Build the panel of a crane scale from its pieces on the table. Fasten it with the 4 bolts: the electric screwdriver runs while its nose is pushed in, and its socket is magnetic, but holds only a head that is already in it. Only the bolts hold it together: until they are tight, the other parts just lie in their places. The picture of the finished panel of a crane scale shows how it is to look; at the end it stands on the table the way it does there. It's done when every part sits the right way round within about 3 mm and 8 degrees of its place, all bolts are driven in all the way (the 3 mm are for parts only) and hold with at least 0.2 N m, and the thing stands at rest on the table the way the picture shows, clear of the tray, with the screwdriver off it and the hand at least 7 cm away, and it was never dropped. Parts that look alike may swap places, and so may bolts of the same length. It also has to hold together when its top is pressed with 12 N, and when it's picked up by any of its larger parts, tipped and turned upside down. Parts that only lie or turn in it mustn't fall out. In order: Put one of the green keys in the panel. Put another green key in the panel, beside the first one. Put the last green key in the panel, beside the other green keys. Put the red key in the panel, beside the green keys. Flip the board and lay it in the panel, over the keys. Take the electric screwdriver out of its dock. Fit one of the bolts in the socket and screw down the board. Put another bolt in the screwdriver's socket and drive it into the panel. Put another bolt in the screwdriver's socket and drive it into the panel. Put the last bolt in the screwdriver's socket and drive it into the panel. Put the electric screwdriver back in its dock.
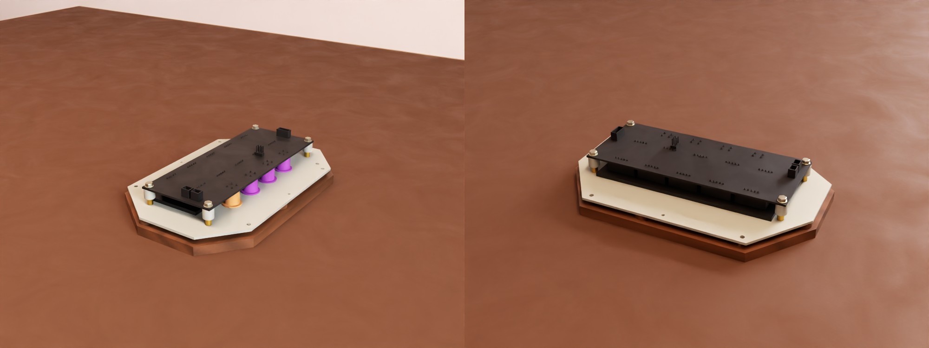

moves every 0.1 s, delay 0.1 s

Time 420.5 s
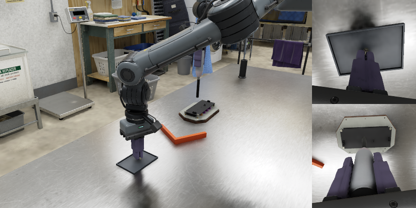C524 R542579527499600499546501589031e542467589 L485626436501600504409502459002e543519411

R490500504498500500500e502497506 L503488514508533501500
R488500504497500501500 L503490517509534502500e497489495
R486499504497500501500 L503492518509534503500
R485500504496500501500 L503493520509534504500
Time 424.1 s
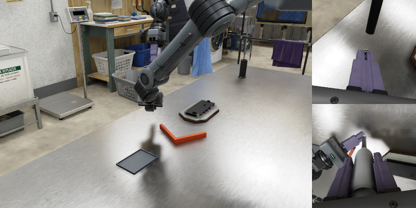C524 R499580538494590457544541580031e549477614 L497621518511562577599500486002e534521431

hold
hold
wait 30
L500498501
L500492503
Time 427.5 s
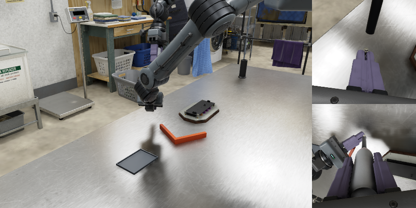C524 R499580538494590457544541580031e549477614 L497621518511562577599500486002e534520431

L500488505
L499488505
L500491504
L500494502
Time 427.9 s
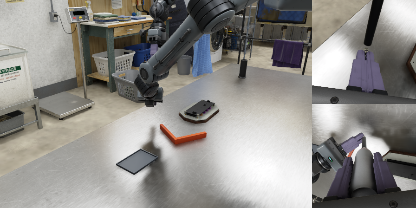C524 R499580538494590457544541580031e549477614 L497616520511563577599500486002e533517430

hold
hold
L500500501
hold
hold
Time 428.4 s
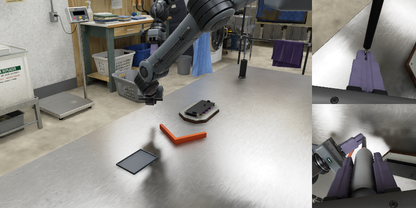C524 R499580538494590457544541580031e549477614 L497616520511562577599500486002e533517430

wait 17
L501499501
L501498502
R500499500500496502500 L500498501
R500499500501489505500
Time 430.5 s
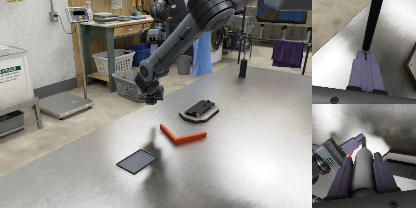C524 R499580538494590457544541580031e549477614 L497615520511563577599500486002e533517430

R500500500501485507500
R500500500501484507500 L499499501
R500499500501484508500e500501500
R500499500501484508500
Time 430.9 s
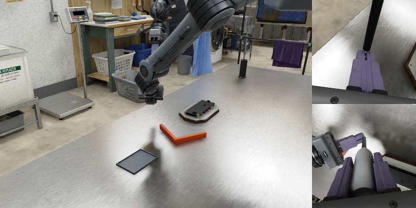C524 R499580538494590457520543588031e548475613 L497615520511563577599500486002e533516430

R500500500501484508500 L499500500
R500500499501484507500e499500498 L499500499
R500500499501484507500e500504500
R500500500501483508500 L500499499
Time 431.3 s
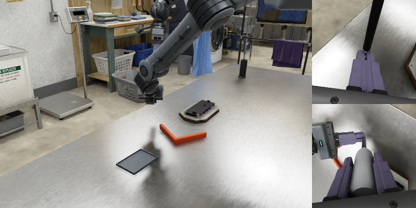C524 R499580537494590457489543590031e548476613 L497615520511563577599500486002e533516430

R501500500502483508500 L501499500
R500499500502484507500 L500499501
R500500500502484507500e499500498
R500500500502484508500 L500500501
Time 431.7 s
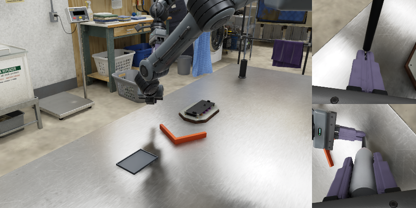C524 R499579537494590457465539585031e548475613 L497615520511563577599500486002e533517430

R500500499501484508500e500502500
R500500499501484508500 L499499500
R500499499501484508500
R500499500501484507500e500502501
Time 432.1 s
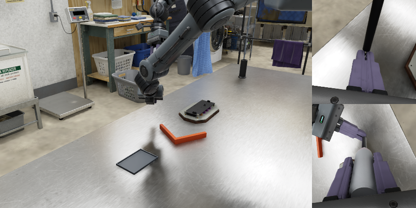C524 R499580537493590457438530572031e548474612 L497615520511562577599500486001e533517430

R500499500501490504500
R500500500500502499500 L500499500
R500500500500507496500
hold
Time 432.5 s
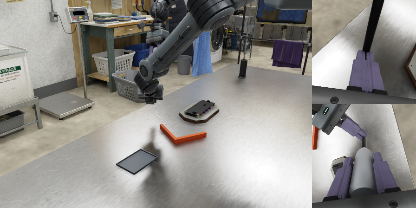C524 R499580537494590457434529570031e548476613 L497615520511563577599500486001e533516430

R500499500500501499500
hold
hold
hold
R500500501
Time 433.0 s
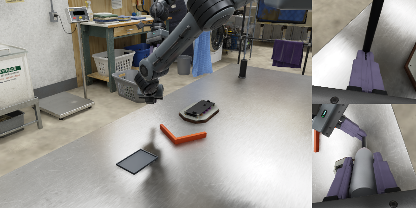C524 R499579537494590457436529571031e548476613 L497615520511563577599500486001e533516430

hold
hold
hold
hold
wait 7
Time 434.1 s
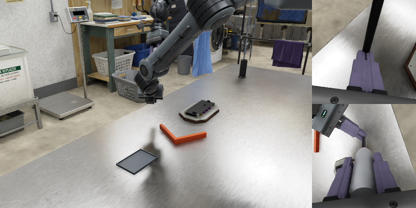C524 R499580537494590457436530571031e548476613 L497615521511562577599500486001e533516430

R500499500
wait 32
L499500500500500500515
hold
hold
L500500500
hold
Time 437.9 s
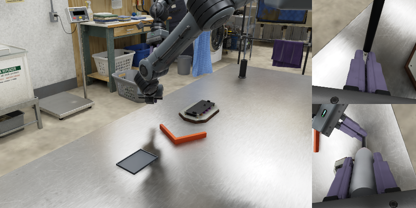C524 R499580537494590457436530571031e548476613 L497615521511562577599500486016e533516430

hold
L500502499
R500495502 L499510494498498498500
R501490504 L498518489495496495500
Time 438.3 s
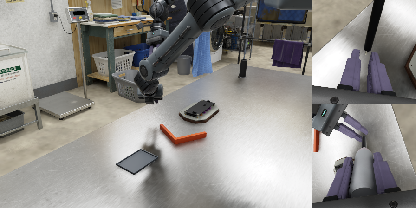C524 R499579537494590457436530571031e548475613 L497617519511563577599499487016e533517430

R503485507503501500500 L496518484491492493500
R506483508505501500500 L494515479488489491500
R509484505506500499500 L492510475486488490500
R512486502508499498500 L492507474486487490500
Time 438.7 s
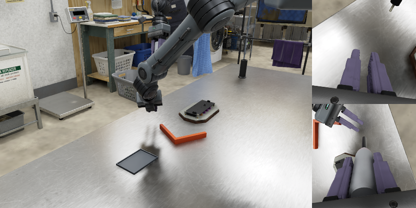C524 R503572541495593465437524574031e550469614 L494624509509575565598483506016e533517431

R515487500509499499500 L492503474486486490500
R517488499508500499500 L493501474486486491500
R519489498508500498500 L492498475486485492500
R519489497509500498500 L492498475486485492500
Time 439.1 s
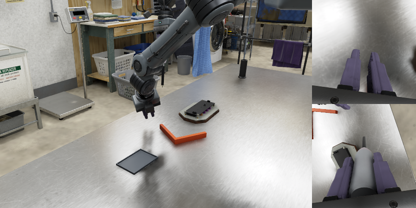C524 R511567540497597478437515576031e549462610 L491624498507586550591474533016e532512429

R520490495509500499500 L491496473487484493500
R521490495508500499500 L491494472487484494500
R522490495508500498500 L491494472486484495500
R521490496508500498500e499485483 L490493473487484496500
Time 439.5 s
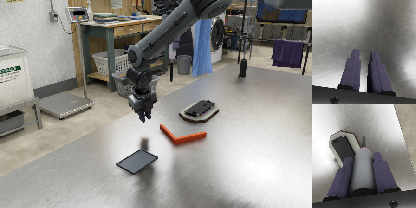C524 R519563539498599489437507577031e549456604 L488622487505593535579475556016e531508427

R518490496506500499500 L490493472487483497500
R516491496505500499500 L489492470487483497500
R514492498504500499500 L489492469487483497500
R511493499503500499500 L488491467488482499500
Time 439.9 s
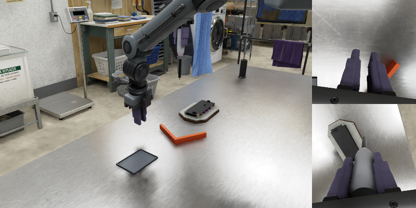C524 R526559537499600497437502578031e549451599 L483618473503598518560484579016e530504426

R508493499503500500500 L489492467488483500500
R507494498502500500500 L490493468489485500500
L491495473492488500500
R501499500 L493497478494492500500
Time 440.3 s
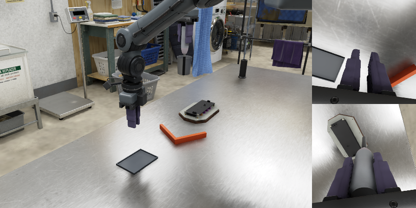C524 R529557537499600500437499578031e549449597 L479615458501600502538498592016e530502425

L496499488496496500500
hold
hold
hold
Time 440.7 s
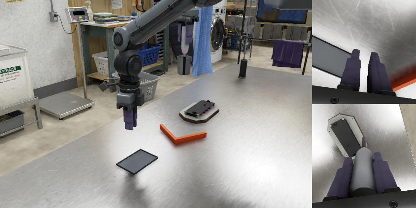C524 R529557537500600500437500578031e549450597 L478615457500600499536500593016e529502426

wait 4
B497501500
B488507500
L501500499 B477514500
L503500496500500500500 B470518500
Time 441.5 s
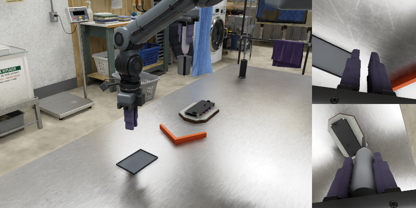C524 R531557535499600500437499578031e554450594 L480615455500600500537500593016e534502422

B472516500
L500500501 B484509500
hold
hold
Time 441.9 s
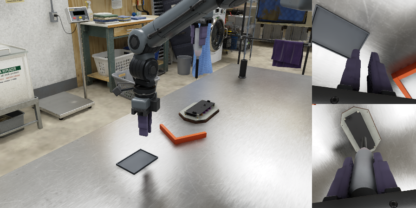C524 R542558527500600500437500578031e561450588 L491615446500600499536500593016e541502416

hold
hold
hold
hold
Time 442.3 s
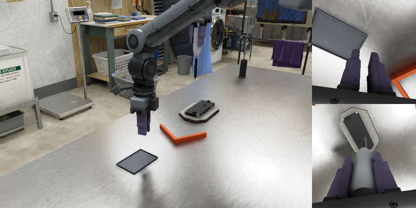C524 R541557528500600500437500578031e560450589 L490615447500600500536500593016e541502416

hold
R500499500
hold
hold
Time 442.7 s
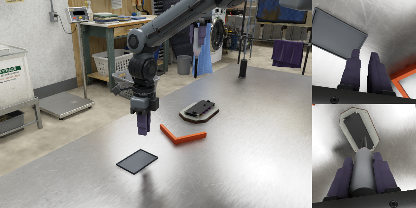C524 R541557528500600500437500578031e561450588 L490615447500600500536500593016e541502416

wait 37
R505504504499506500500
R511510509498514499500
R515513513497521499500
R516513514497526499500
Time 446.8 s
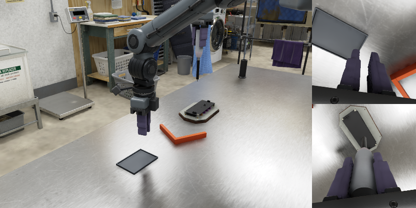C524 R545561531500600497454502589031e561453595 L490615447500600500536500593016e541502416

R516513515496529498500
R516511515496530497500
R515510514497530496500e509512525
R514510513497530496500
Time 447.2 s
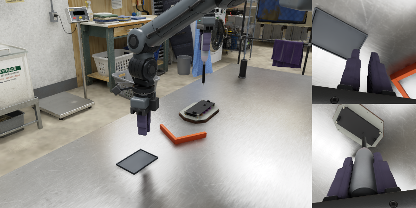C524 R552567538502600491503509600031e564460606 L490615448500600500537500593016e541502416

R513510511496530496500
R513511511496529495500
R513512511497529495500e511514520
R512512510497530494500
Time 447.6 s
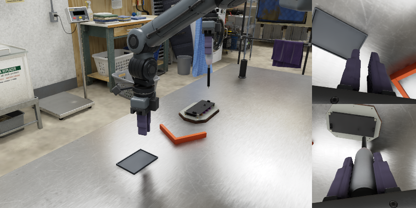C524 R558573543503599484548513587031e569467617 L490615448500600500536500593016e541502416

R511511509497530494500
R512512509497529494500
R511514508497528493500e513515517
R509516507497527493500
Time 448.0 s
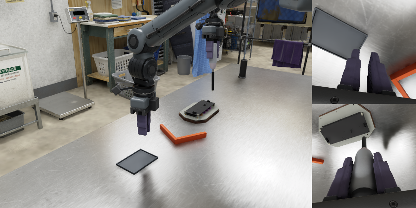C524 R562578546504598479578510561031e574475625 L490615448500600500536500593016e541502416

R505516505498522494500
R502515503498516496500
R500510501499510498500
R500504501
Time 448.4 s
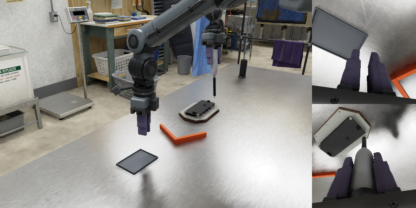C524 R564584548505597475592506538031e577481628 L490615447500600500536500593016e541502416

hold
R500500500
hold
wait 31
R500503500
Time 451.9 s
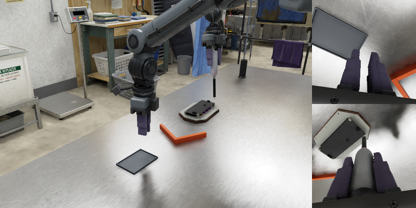C524 R564585548504597475592506538031e577481628 L490615447500600500536500593016e541502416

R499508500
R499510500
R499509499
R500506499
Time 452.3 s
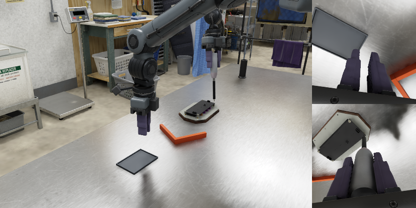C524 R563589548504597475592506538031e576484627 L490615447500600500536500593016e541502416

R501504500
hold
R500501502
R500501500501500500500
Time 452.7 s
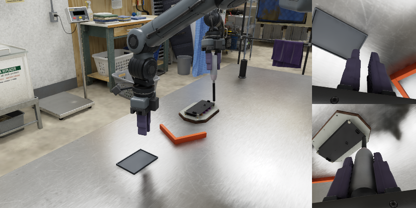C524 R563590548504597475592506538031e576485628 L489615448500600500536500593016e541502416

R500500498503500500500
R501499490508500501500
R502497483513500502500
R502498480515500502500
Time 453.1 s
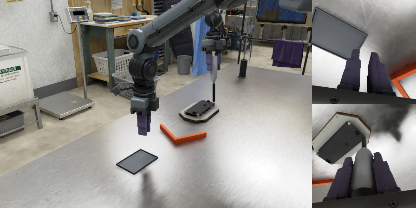C524 R564590544503599486592503539031e568484618 L490615448500600500536500593016e541502416

R502498481514500502500
R501499488509500502500
R501499495
R500499500
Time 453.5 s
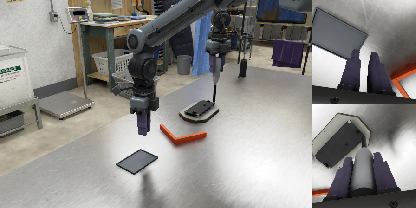C524 R565590538500600501592499539031e558483601 L490615447500600499536500593016e541502416

R499499500499500500500
hold
hold
R500499500
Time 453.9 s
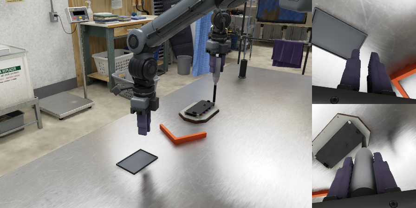C524 R565590538501600500592499539031e558483602 L490615448500600500536500593016e541502416

hold
hold
hold
hold
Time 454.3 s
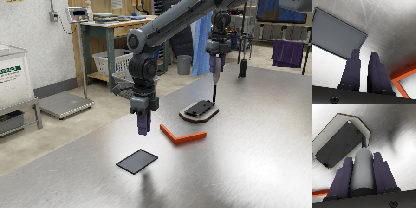C524 R565589539501600500592499539031e558483602 L490615448500600500536500593016e541502416

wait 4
R500501499
R500502499
R500502499
R501504499
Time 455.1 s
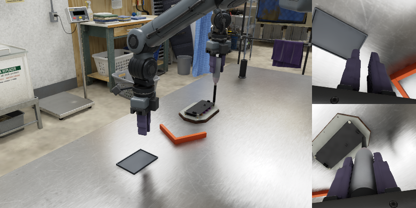C524 R565590538501600500592499539031e558483602 L490615448500600500536500593016e541502416

R501505499e499501498
hold
R500504499
R501505500
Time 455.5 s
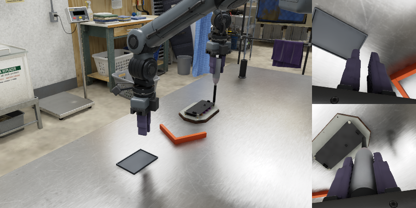C524 R565591538501600501592499539031e558483601 L490615448500600500536500593016e541503415

R501505500
hold
hold
hold
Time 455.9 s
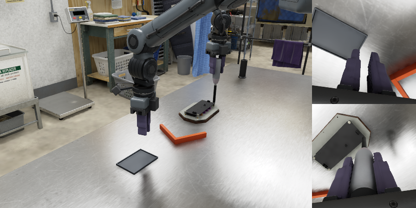C524 R565591538501600500592499539031e558483601 L489615448500600500536500593016e541503415

R500504500499500501500
hold
R500504499
hold
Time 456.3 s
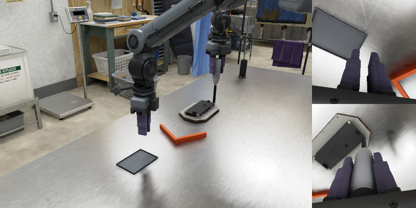C524 R565591539501600500592499539031e558483601 L490615448500600500536500593016e541503415

hold
R500504500
hold
R500504499
